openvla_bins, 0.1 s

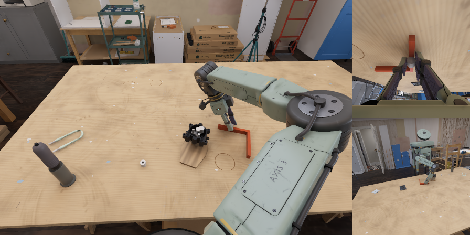R 225 30 724, 48 73 49, 28 -65 70, 19. Base. Camera 553, 0 -73 -68

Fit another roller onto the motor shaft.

128 127 127 130 123 133 22 128 128 128
